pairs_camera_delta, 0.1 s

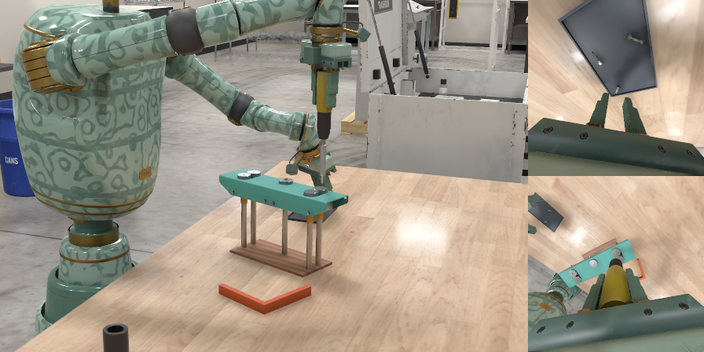R 124 -157 1595, -1 96 27, 57 23 -79, 34. L 166 47 2079, 33 83 46, -55 -23 80, 26. Base. Camera 635, 1 -97 -26

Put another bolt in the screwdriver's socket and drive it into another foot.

R: position x=+0 y=-1 z=+0 grip=-10 | L: position x=+0 y=+0 z=-1 rotation rx=-0.1 ry=+0.0 rz=-0.1 | base forward=+0 left=+0 turn_left=+0.0
